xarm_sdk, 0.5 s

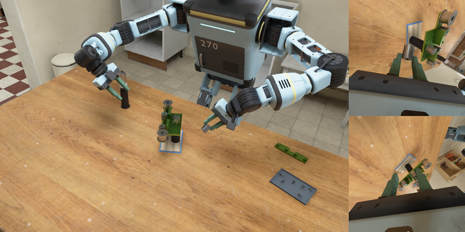R 583 -219 202, -30 54 -78, -93 0 36, 44. L 502 162 146, 7 -62 -78, 12 -77 63, 26. Base. Camera 1325 487 861, -68 -41 -61, -53 85 3
right.set_servo_cartesian([582.5, -219.1, 201.8, 155.3, 30.5, -103.3])
right.set_gripper_position(336)
left.set_servo_cartesian([502.2, 162.3, 146.0, 141.3, 1.4, 7.8])
left.set_gripper_position(201)
base.move(0.0, 0.0, 0.0)

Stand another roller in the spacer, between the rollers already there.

right.set_servo_cartesian([532.0, -334.9, 189.6, 152.7, 15.0, -112.1])
right.set_gripper_position(367)
left.set_servo_cartesian([538.2, 70.3, 184.1, 154.9, 28.7, 42.8])
left.set_gripper_position(4)
